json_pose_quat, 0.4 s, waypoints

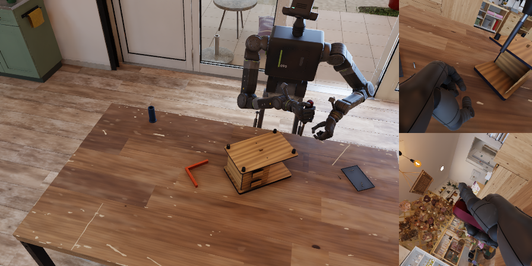R 483 155 1123, 6 96 28, 99 -9 10, 0, tips 67 96 77, 21 34 81, 5 28 67, -11 27 62, -27 37 72. L 385 173 872, 26 -78 -57, -95 -31 -1, 4, tips 18 -33 106, 18 -61 108, 6 -43 74, -10 -40 66, -21 -39 59. Base. Camera 1743 -56 2065, -70 -20 -69, -27 96 -1
{"right": {"position": [0.483, 0.155, 1.123], "rotation": [0.517, -0.416, -0.432, -0.611], "gripper": 0.000, "thumb": [0.067, 0.096, 0.077], "index": [0.021, 0.034, 0.081], "middle": [0.005, 0.028, 0.067], "ring": [-0.011, 0.027, 0.062], "little": [-0.027, 0.037, 0.072]}, "left": {"position": [0.385, 0.173, 0.872], "rotation": [0.267, 0.717, -0.522, 0.377], "gripper": 0.004, "thumb": [0.018, -0.033, 0.106], "index": [0.018, -0.061, 0.108], "middle": [0.006, -0.043, 0.074], "ring": [-0.010, -0.040, 0.066], "little": [-0.021, -0.039, 0.059]}, "base": [0.000, 0.000, 0.000]}

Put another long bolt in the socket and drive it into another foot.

{"right": {"position": [0.483, 0.155, 1.124], "rotation": [0.516, -0.418, -0.433, -0.610], "thumb": [0.064, 0.095, 0.080], "index": [0.021, 0.033, 0.075], "middle": [0.005, 0.030, 0.061], "ring": [-0.011, 0.028, 0.057], "little": [-0.027, 0.038, 0.069]}, "left": {"position": [0.385, 0.208, 0.864], "rotation": [0.156, 0.843, -0.372, 0.355], "gripper": 0.003, "thumb": [0.018, -0.033, 0.107], "ring": [-0.010, -0.041, 0.066], "little": [-0.021, -0.039, 0.060]}}
